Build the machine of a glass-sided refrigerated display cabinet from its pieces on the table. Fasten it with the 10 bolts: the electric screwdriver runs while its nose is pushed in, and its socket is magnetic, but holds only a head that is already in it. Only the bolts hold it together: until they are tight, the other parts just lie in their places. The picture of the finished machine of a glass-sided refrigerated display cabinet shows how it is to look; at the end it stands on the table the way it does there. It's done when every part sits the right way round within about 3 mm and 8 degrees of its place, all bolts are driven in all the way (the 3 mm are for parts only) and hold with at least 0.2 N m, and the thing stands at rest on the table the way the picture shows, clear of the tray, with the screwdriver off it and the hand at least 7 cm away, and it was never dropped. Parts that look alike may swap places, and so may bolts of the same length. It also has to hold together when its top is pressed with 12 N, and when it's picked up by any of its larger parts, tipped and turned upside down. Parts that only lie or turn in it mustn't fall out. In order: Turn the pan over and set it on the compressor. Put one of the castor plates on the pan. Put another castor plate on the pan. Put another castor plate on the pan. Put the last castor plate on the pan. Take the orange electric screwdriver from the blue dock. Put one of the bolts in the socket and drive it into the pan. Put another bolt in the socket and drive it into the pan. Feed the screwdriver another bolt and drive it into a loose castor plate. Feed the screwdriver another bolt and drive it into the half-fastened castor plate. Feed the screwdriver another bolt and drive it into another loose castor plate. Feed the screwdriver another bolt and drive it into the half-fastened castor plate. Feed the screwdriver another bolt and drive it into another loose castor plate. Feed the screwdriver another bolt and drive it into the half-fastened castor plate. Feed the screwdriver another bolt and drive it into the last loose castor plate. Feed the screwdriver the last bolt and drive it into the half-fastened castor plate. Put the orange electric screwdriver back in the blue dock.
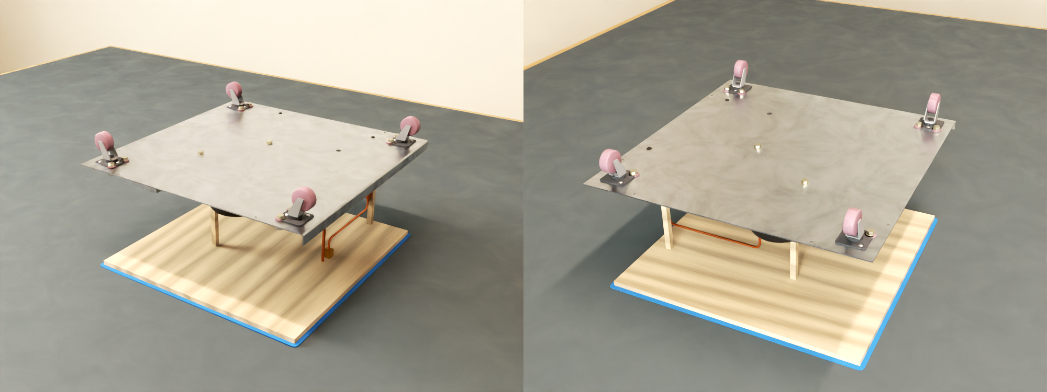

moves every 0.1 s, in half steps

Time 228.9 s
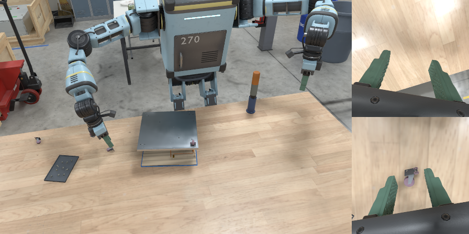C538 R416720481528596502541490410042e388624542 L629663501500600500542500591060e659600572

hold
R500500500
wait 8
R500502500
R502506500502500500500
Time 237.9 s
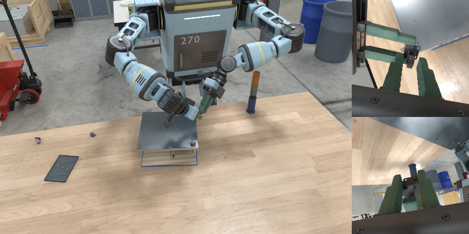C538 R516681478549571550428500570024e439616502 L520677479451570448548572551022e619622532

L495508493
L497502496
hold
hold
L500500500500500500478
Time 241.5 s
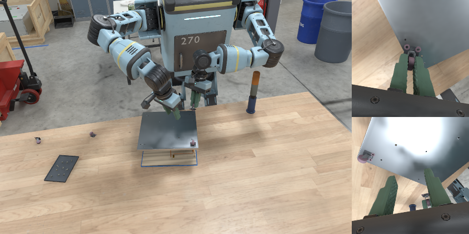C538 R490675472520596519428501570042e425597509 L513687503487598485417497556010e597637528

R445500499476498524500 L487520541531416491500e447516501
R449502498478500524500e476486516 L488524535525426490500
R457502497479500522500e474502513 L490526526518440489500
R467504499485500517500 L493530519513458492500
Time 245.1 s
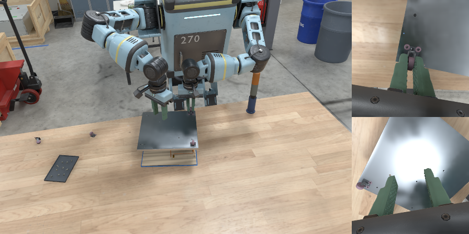C538 R477675472500600500428500569042e418594514 L510698511500600500400500500010e585644530

L500500500500500500514
L500500500500500500512
hold
hold
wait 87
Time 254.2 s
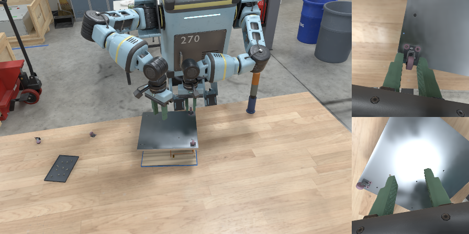C538 R477675472500600500428500569042e418594514 L510698511500600500400500500022e585644530

R492504501 L500498500
R483508505502498500500 L500496500
R465516512504496497500 L500486502
R444524519506496497480 L500474502
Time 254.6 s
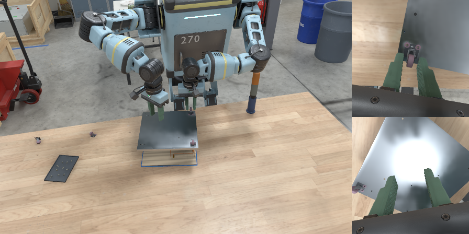C538 R472677473501600502427500568042e415596515 L510696511500600500400500500022e585643530

R425534527509494494500 L508466501
R412540529511492494500e429546546 L522462498
R404542530511492494500 L547468500
R404542532511492494500 L571478502
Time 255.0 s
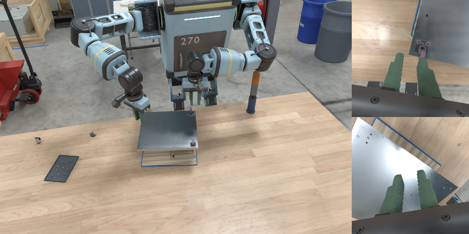C538 R453686480505599510423498564022e401604525 L517689511500600500400500500022e590642528

R408534530509492492500 L590482505
R406540534509492492500 L605496507
R406542532509492492500 L609498506
R408542532511492494500 L607496508
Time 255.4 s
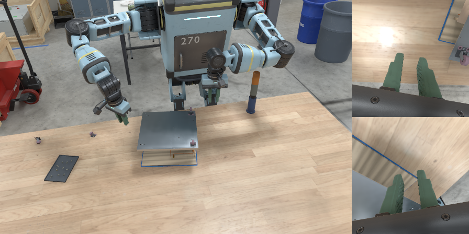C538 R433695487511598517419498559022e391610537 L540687513500600500400500500022e611640532

R408542532511492494500 L609496508
R408542532511492492500 L609496508
R408542532509492492500 L609496506
R406542530509492492500 L609496506
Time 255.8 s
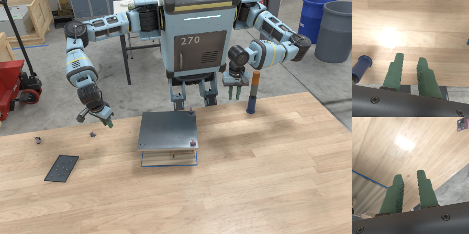C538 R413704494515595526416499554022e386614545 L563686514500600500400500500022e632638543

R406542530509492492500 L607496507
R406540532509492492500 L609498506
R412540531509492492500 L610498506
R423540527509492492500 L609496508e564472577
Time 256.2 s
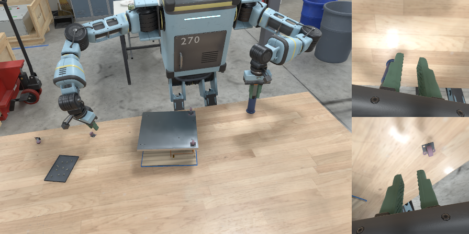C538 R393713501519592533413501549022e385618546 L587685516500600500400500500022e648635558

R443540524505494495500 L601496508
R463538520504496497500 L590498505500500500500
R481534517 L570502505
R493522509 L547500504
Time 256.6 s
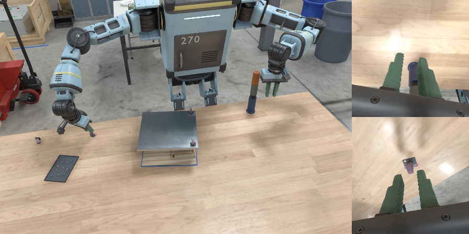C538 R386720505520591536411501547022e387621543 L604685517500600500400500500022e658630571

R501512504 L525500502
hold
hold
L500500500
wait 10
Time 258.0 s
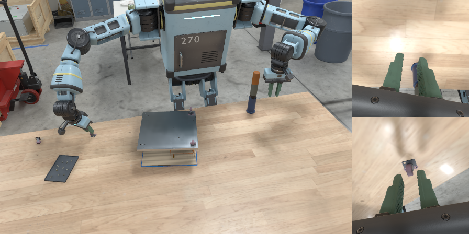C538 R386721505520591536411501547022e387621543 L606685517500600500400500500022e659629574

R500504502
R501510504502496500500
R503516506502494500500
R505520505502494502500
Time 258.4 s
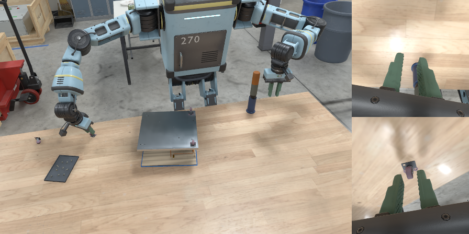C538 R387723506519591538410501544022e388622542 L606685517500600500400500500022e659629574

R505522507
R504520510
R503516508
R503512504
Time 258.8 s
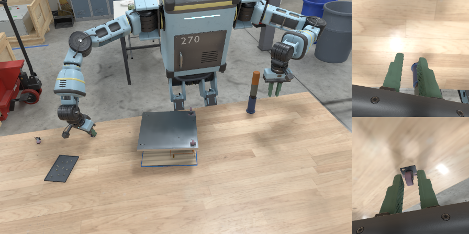C538 R388727508518591538410500543022e389624541 L606685517500600500400500500022e659629574

hold
hold
R500500500500500500478
hold
hold
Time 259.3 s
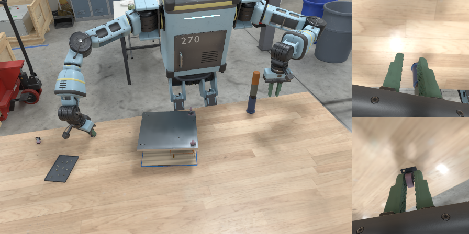C538 R388728508518591538410500543010e389624541 L606685517500600500400500500022e659629574

hold
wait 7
R500496500
R500492500
R500482500
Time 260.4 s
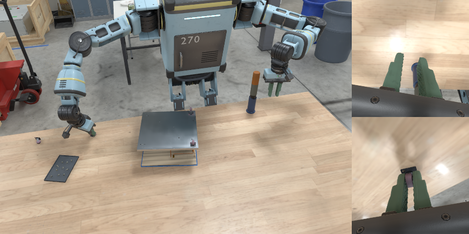C538 R388727508518591538410500543010e389624541 L606685517500600500400500500022e659629574

R504470497500498500500
R512460490500496500500
R525454480500496500500
R547454466500492500500
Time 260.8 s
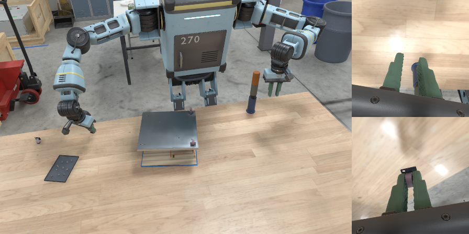C538 R389720506517591538409500542010e387621544 L606685517500600500400500500022e659629574

R564456457500488500500
R575458449500486500500
R578462444500486500500
R580464442500486500500
